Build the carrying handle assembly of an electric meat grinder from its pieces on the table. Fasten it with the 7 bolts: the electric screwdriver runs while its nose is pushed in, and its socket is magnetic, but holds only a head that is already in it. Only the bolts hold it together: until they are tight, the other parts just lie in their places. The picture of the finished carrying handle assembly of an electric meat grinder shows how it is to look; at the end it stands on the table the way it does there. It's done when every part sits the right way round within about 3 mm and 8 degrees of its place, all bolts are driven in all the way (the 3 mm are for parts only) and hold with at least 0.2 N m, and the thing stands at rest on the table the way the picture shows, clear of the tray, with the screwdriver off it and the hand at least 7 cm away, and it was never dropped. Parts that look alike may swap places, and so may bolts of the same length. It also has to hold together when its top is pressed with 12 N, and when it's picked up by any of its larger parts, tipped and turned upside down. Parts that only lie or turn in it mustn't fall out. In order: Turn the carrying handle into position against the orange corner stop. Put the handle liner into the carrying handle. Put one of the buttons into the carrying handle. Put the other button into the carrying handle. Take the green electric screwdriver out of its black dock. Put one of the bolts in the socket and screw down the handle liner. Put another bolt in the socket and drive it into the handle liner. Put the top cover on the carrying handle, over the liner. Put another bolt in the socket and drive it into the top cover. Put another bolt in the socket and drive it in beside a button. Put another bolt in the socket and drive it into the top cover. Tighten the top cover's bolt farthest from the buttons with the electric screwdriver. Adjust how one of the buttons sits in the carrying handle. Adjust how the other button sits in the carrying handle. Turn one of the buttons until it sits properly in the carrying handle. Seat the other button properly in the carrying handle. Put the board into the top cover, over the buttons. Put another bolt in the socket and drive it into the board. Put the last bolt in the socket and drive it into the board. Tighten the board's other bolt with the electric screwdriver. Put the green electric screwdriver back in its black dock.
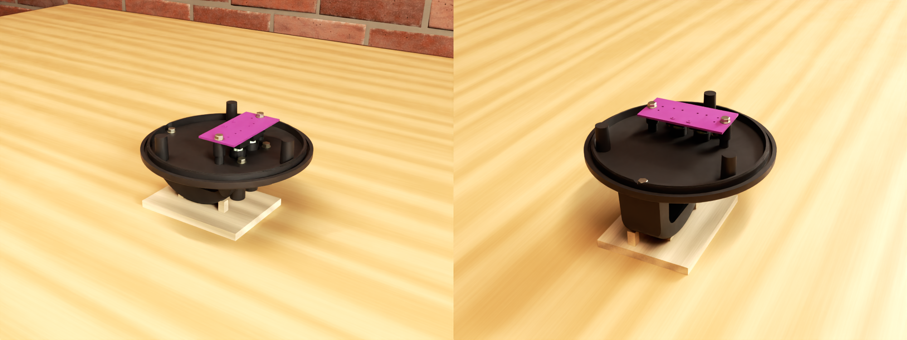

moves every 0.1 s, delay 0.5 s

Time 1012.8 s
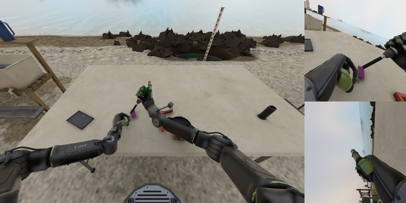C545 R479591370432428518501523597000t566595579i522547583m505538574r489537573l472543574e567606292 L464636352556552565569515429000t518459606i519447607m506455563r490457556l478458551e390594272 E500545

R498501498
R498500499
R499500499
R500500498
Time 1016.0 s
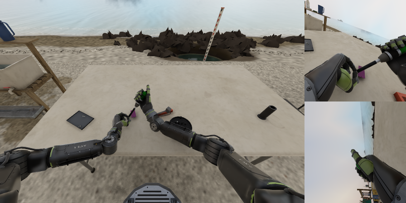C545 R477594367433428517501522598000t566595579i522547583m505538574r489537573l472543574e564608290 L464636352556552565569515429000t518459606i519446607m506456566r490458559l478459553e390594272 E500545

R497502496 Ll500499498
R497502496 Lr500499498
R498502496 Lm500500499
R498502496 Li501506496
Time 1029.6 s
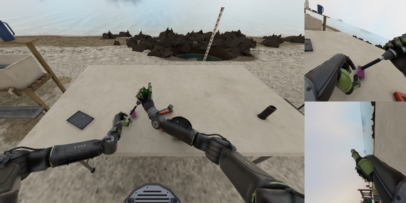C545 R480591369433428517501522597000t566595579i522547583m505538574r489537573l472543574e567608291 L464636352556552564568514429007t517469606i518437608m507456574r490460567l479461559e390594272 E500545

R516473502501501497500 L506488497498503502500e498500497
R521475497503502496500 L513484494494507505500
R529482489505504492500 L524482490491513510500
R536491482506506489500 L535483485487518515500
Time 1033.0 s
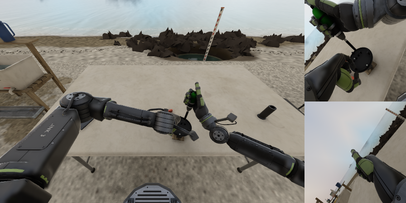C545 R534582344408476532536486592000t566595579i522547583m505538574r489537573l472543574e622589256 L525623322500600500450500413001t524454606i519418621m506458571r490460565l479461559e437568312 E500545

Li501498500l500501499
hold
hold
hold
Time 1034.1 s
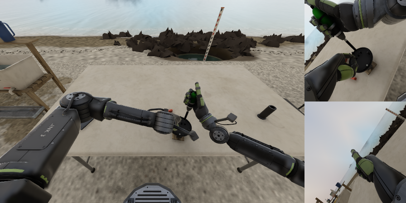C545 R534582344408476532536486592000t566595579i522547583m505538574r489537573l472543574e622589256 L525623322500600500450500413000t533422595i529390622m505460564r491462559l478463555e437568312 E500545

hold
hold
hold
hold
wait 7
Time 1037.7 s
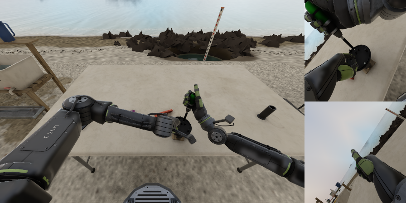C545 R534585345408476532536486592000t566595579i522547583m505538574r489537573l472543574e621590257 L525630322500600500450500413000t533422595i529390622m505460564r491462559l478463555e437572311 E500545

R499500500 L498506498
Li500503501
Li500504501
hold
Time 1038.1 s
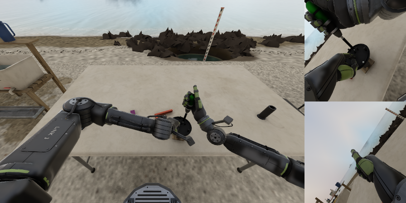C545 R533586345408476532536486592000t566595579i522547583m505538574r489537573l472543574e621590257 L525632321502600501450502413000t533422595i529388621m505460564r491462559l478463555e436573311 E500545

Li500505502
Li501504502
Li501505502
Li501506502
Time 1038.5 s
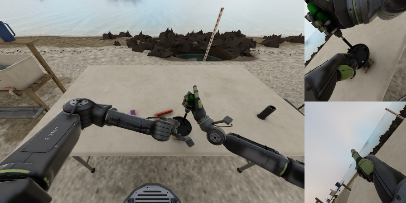C545 R533587345408476532536486592000t566595579i522547583m505538574r489537573l472543574e621590258 L525632322502600502450503413000t533422595i528388620m505460564r491462559l478463555e436574311 E500545

hold
Li500507503
R500499499
R500500499
R500502499 Li500507503
R499502499
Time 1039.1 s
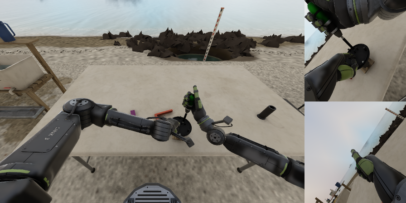C545 R533587345408476532536486592000t566595579i522547583m505538574r489537573l472543574e621590258 L525632322503600502450503413000t533422595i529388620m505460564r491462559l478463555e436574311 E500545

R499501499 Li500508503
R499501499 Li501507502
hold
hold
Li500508503
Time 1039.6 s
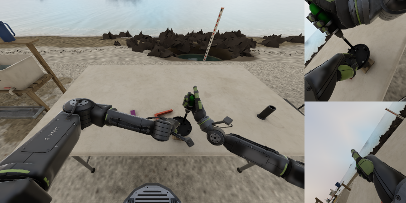C545 R534588345408476532536486592000t566595579i522547583m505538574r489537573l472543574e621591258 L525632322503600502450503413000t533422595i529389621m505460564r491462559l478463555e436574311 E500545

hold
Li500509503
hold
hold
hold
Li499509503
hold
hold
Li500510503
hold
hold
R499499499
Li499510503
R500498499
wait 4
Li500510503
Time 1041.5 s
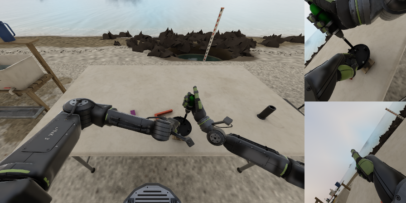C545 R534588345408477532536486592000t566595579i522547583m505538574r489537573l472543574e621590257 L526632322503600502450503413000t533422595i529390621m505460564r491462559l478463555e436574311 E500545

hold
hold
hold
Li499511503
hold
hold
hold
Li499511504
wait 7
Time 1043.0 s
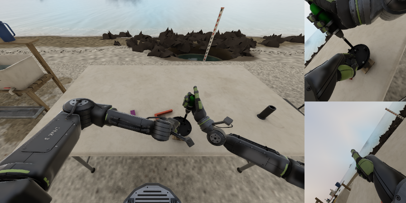C545 R534587345408476532536486592000t566595579i522547583m505538574r489537573l472543574e621590257 L526632322503600502450503413000t533422595i529390621m505460564r491462559l478463555e436574311 E500545

hold
hold
hold
Li500511503
hold
hold
hold
Li499511503
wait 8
R498499499
R498500499
R499501499
hold
R499501499
hold
Li499511503
hold
hold
hold
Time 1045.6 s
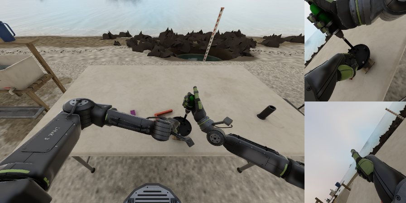C545 R534588345408477532536485592000t566595579i522547583m505538574r489537573l472543574e621591257 L525632322503600502450503413000t533422595i529390621m505460564r491462559l478463555e436574311 E500545

hold
Li499511504
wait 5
R499500500
R499499500
R499498499
R499497499
hold
Li499510503
R499498499
hold
hold
Li499510502
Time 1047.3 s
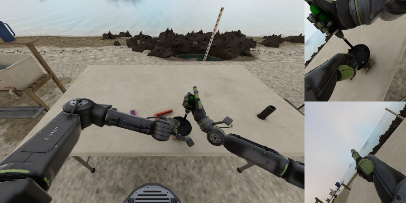C545 R534587345408476532536486592000t566595579i522547583m505538574r489537573l472543574e621590257 L526632322503600502450503413000t533422595i529390622m505460564r491462559l478463555e436574311 E500545

hold
hold
Li499511503
Li499512503
Li499511503
Li499511504
Li499510504
Li499511504
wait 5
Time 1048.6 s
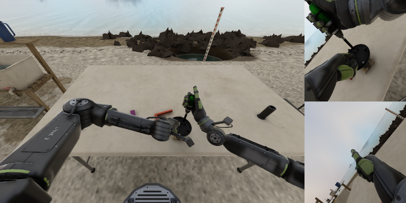C545 R534587345408476532536486592000t566595579i522547583m505538574r489537573l472543574e621590257 L525632322503600502450503413000t533422595i529390621m505460564r491462559l478463555e436574311 E500545

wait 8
Li500511503
hold
hold
hold
hold
hold
hold
Li499510503
R499499500
hold
R499500499
R499500499
R499500499
hold
hold
hold
hold
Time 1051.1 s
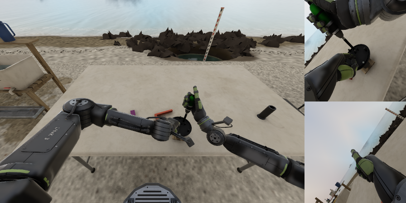C545 R534588345408476532536486592000t566595579i522547583m505538574r489537573l472543574e621591257 L526632322503600502450503413000t533422595i529390621m505460564r491462559l478463555e436574311 E500545

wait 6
Li499509503
hold
hold
hold
hold
Li499510504
hold
hold
Li499510503
Li499511503
hold
Li499509503
Li500508502
hold
hold
hold
hold
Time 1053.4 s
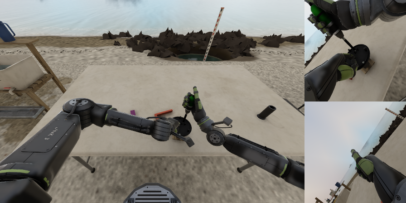C545 R534588345408476532536486592000t566595579i522547583m505538574r489537573l472543574e621591257 L525632322503600502450503413000t533422595i529390621m505460564r491462559l478463555e436574311 E500545

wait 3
Li499509503
hold
hold
Ri500500499m500501500r500501500
R499500500
R499501500m500501497r499501497
R499501499
R499501499i500499498
R499502499
Li500510503
R500500499
hold
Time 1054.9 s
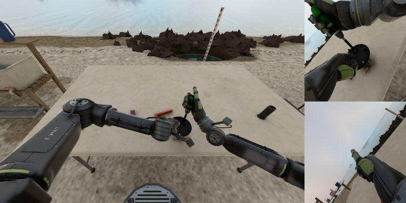C545 R534588345408476532536486592000t566595579i522548583m505538574r489538573l472543574e620591257 L526632322503600502450503413000t533422595i529390621m505460564r491462559l478463555e436574311 E500545

hold
Li499510503
hold
hold
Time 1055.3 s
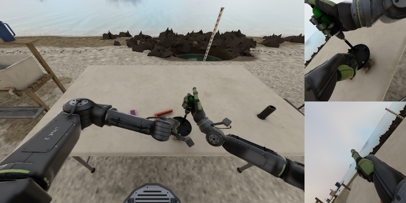C545 R534589345408476532536486592000t566595579i522547583m505538574r488537573l472543574e620591257 L525632322503600502450503413000t533422595i529390621m505460564r491462559l478463555e436574311 E500545

R499500499
R498501499
R498502500
hold
R499502500
R498503500
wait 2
Rr500501497
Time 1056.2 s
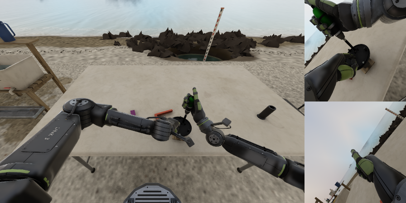C545 R533589345408477532536485592000t566595579i522547583m505538574r488537573l472543574e620591258 L526632322503600502450503413000t533422595i529390621m505460564r491462559l478463555e436574311 E500545

hold
hold
hold
hold
hold
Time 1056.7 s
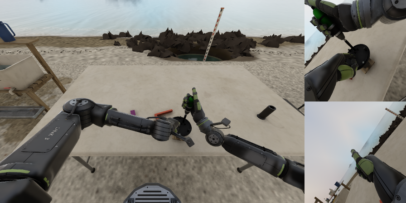C545 R533590345408477532536485592000t566595579i522547583m505538574r488537573l472543574e620592258 L526632322503600502450503413000t533422595i529390621m505460564r491462559l478463555e436574311 E500545

hold
R499503500
hold
hold
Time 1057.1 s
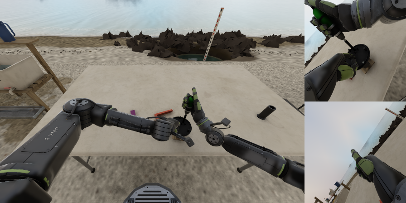C545 R533590345408477532536485592000t566595579i522547583m505538574r489537573l472543574e620592258 L526632322503600502450503413000t533422595i529390621m505460564r491462559l478463555e436574311 E500545

Li499511504
R499503499
hold
hold
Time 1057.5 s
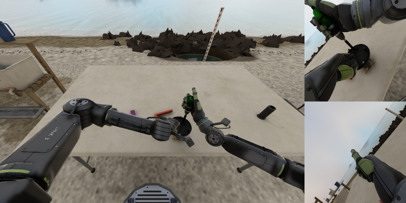C545 R533590345408477533536486592000t566595579i522547583m505538574r489537572l472543574e620592258 L526632322503600502450503413000t533422595i529390621m505460564r491462559l478463555e436574311 E500545

Li499510503
hold
hold
hold
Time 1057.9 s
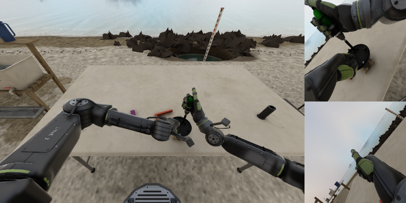C545 R533590345408477532536485592000t566595579i522547583m505538574r489537573l472543574e620592258 L526632322503600502450503413000t533422595i529390622m505460564r491462559l478463555e436574311 E500545

hold
hold
Li500510502
hold
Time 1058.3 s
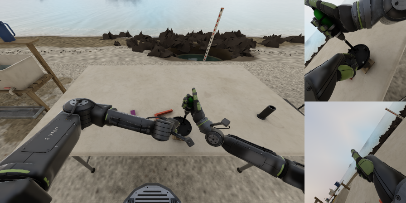C545 R533590345408477532536485592000t566595579i522547583m505538574r489537573l472543574e620592258 L526632322503600502450503413000t533422595i529390622m505460564r491462559l478463555e436574311 E500545

hold
Ri500500499m500501500r500501500
Li499511503
R500502500 Li499512504
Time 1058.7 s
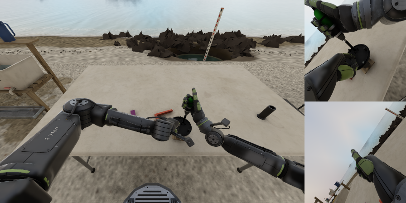C545 R533590345408477532536485592000t566595579i522547583m505538574r489537573l472543574e620592258 L526632322503600502450503413000t533422595i529390622m505460564r491462559l478463555e436574311 E500545

Ri500499498m500501496r500501496
R499502499
Li499511504
hold
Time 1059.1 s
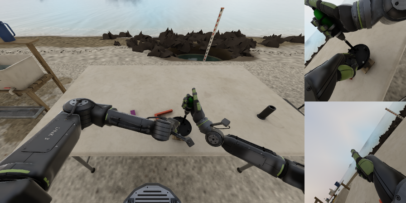C545 R533590345408477532536485592000t566595579i522547583m505538574r489538573l472543574e620592258 L526632322503600502450503413000t533422595i529390621m505460564r491462559l478463555e436574311 E500545

hold
hold
Li499511503
hold
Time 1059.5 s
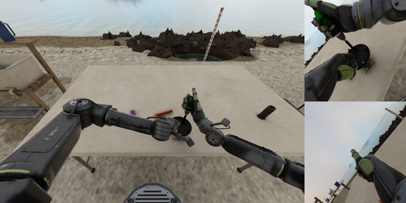C545 R533591345408477533536486592000t566595579i522547583m505538573r489537573l472543574e620592258 L526632322503600502450503413000t533422595i529390621m505460564r491462559l478463555e436574311 E500545

hold
hold
hold
hold
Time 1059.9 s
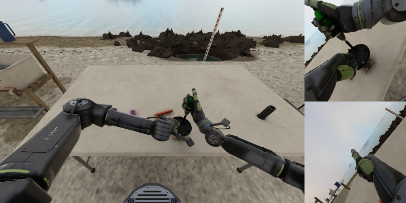C545 R533591345408477533536485592000t566595579i522547583m505538573r489537573l472543574e620592258 L526632322503600502450503413000t533422595i529390622m505460564r491462559l478463555e436574311 E500545

R499502499
hold
R499503499
R499503500
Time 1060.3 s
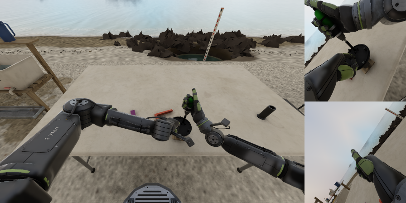C545 R533591345408477533536486592000t566595579i522547583m505538573r489537573l472543574e620592258 L526632322503600502450503413000t533422595i529390621m505460564r491462559l478463555e436574311 E500545

R499503500
R499503500
Rr500501497
R499503500 Li499510503
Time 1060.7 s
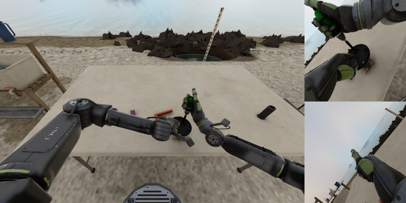C545 R533591345408477533536485592000t566595579i522547583m505538573r489537573l472543574e620592258 L526632322503600502450503413000t533422595i529390621m505460564r491462559l478463555e436574311 E500545

R499503500500500500500t498501501m500501497r500501497
hold
hold
hold
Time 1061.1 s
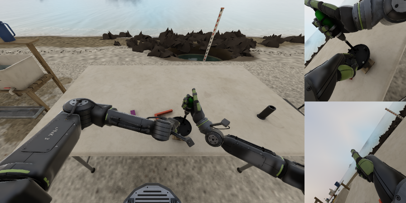C545 R533591345408477532536486592000t567595579i522547582m505538573r489537572l472543574e620592258 L526632322503600502450503413000t533422595i529390621m505460564r491462559l478463555e436574311 E500545

hold
hold
hold
hold
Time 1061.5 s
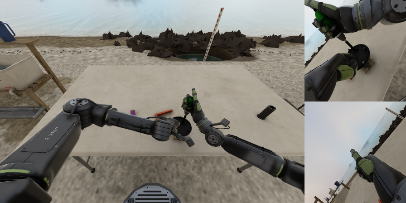C545 R533591345408478532536485592000t569594579i522547583m506537573r489537572l472543574e620592258 L526632322503600502450503413000t533422595i529390621m505460564r491462559l478463555e436574311 E500545

hold
hold
hold
hold
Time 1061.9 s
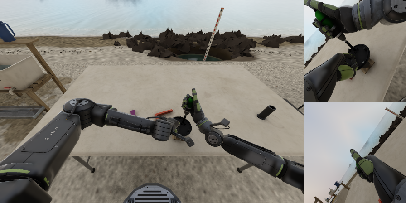C545 R533591345408478532536485592000t569593579i522547583m506537573r489537572l472543574e620592258 L526632322503600502450503413000t533422595i529390621m505460564r491462559l478463555e436574311 E500545

hold
hold
hold
hold
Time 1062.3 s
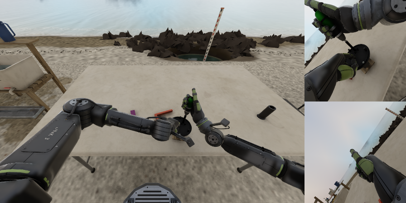C545 R533591345408478532536485592000t569593579i522547583m506537573r489537572l472543574e620592258 L526632322503600502450503413000t533422595i529390621m505460564r491462559l478463555e436574311 E500545

Li500511503
hold
hold
hold
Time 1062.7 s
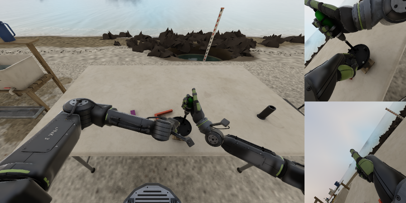C545 R533591345408478532536485592000t569593579i522547583m506537573r489537572l472543574e620592258 L526632322503600502450503413000t533422595i529390621m505460564r491462559l478463555e436574311 E500545

hold
hold
hold
hold
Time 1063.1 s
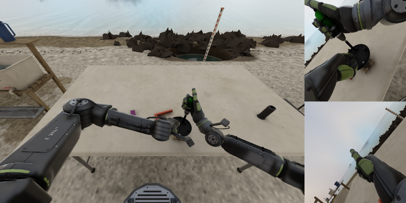C545 R533591345408478532536485592000t569593579i522547583m506537573r489537572l472543574e620592258 L526632322503600502450503413000t533422595i529390621m505460564r491462559l478463555e436574311 E500545

hold
Li499510503
hold
hold
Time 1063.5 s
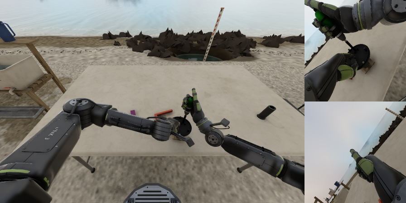C545 R533591345408478532536485592000t569593579i522547583m506537573r489537572l472543574e620592258 L526632322503600502450503413000t533422595i529390621m505460564r491462559l478463555e436574311 E500545

hold
hold
hold
hold
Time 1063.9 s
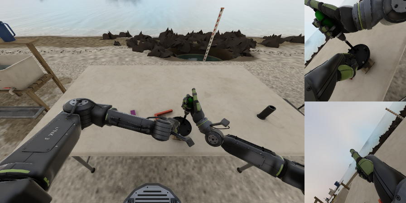C545 R533591345408478532536485592000t569593579i522547583m506537573r489537572l472543574e620592258 L526632322503600502450503413000t533422595i529390621m505460564r491462559l478463555e436574311 E500545

hold
hold
hold
hold
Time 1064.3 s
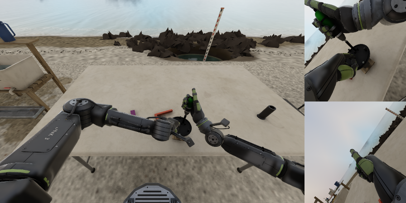C545 R533591345408478532536485592000t569593579i522547583m506537573r489537572l472543574e620592258 L526632322503600502450503413000t533422595i529390621m505460564r491462559l478463555e436574311 E500545

Li499511504
hold
hold
hold
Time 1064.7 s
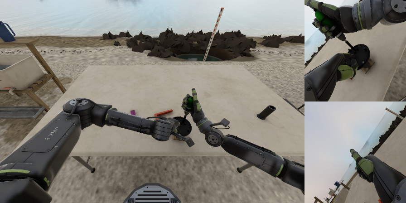C545 R533591345408478532536485592000t569593579i522547583m506537573r489537572l472543574e620592258 L526632322503600502450503413000t533422595i529390621m505460564r491462559l478463555e436574311 E500545

Li499510503
hold
hold
hold
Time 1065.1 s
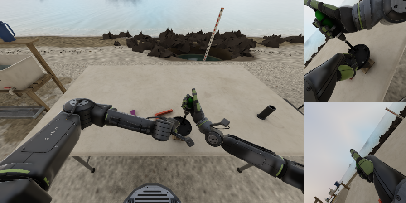C545 R533591345408478532536485592000t569593579i522547583m506537573r489537572l472543574e620592258 L526632322503600502450503413000t533422595i529390622m505460564r491462559l478463555e436574311 E500545

hold
hold
R500502499
R500500499 Li499509502
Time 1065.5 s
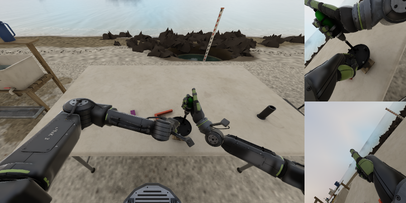C545 R533591345408478532536485592000t569593579i522547583m506537573r489537572l472543574e620592258 L526632322503600502450503413000t533422595i529390622m505460564r491462559l478463555e436574311 E500545

R499498499
R499496499 Li499510502
R499493499 Li499510503
R499491499
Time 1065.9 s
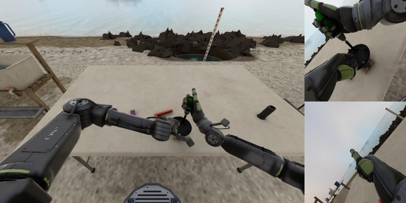C545 R533591345408478532536485592000t569593579i522547583m506537573r489537572l472543574e620592258 L526632322503600502450503413000t533422595i529390622m505460564r491462559l478463555e436574311 E500545

R499485499 Li499511503
R499483499
R499483499
R499486499 Li499510504
